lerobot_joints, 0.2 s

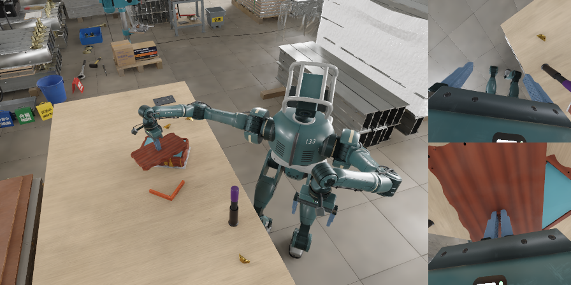R joints 129 93 -106 68 -91 114 5, 304 -648 164, 1 17 -98, -47 -87 -16, 7. L joints 112 27 -81 73 -76 114 -129, 501 152 295, 0 0 -100, 0 -100 0, 110. Torso joints 253. Base. Camera 1222 144 1185, -68 -35 -65, -44 90 -2
{"right_j1.pos": 129.5, "right_j2.pos": 92.6, "right_j3.pos": -106.3, "right_j4.pos": 67.6, "right_j5.pos": -90.8, "right_j6.pos": 114.3, "right_j7.pos": 5.1, "right_grip.pos": 7, "left_j1.pos": 112.0, "left_j2.pos": 27.0, "left_j3.pos": -80.7, "left_j4.pos": 73.3, "left_j5.pos": -75.6, "left_j6.pos": 113.6, "left_j7.pos": -129.1, "left_grip.pos": 100, "t1.pos": 253.3, "forward.pos": 0.0, "left.pos": 0.0, "turn_left.pos": 0.0}

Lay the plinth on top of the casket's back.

{"right_j1.pos": 129.8, "right_j2.pos": 96.4, "right_j3.pos": -103.3, "right_j4.pos": 69.6, "right_j5.pos": -95.8, "right_j6.pos": 116.2, "right_j7.pos": 13.2, "right_grip.pos": 0, "left_j1.pos": 112.0, "left_j2.pos": 27.2, "left_j3.pos": -80.7, "left_j4.pos": 73.5, "left_j5.pos": -75.6, "left_j6.pos": 113.5, "left_j7.pos": -129.0, "left_grip.pos": 100, "t1.pos": 253.5, "forward.pos": 0.0, "left.pos": 0.0, "turn_left.pos": 0.0}
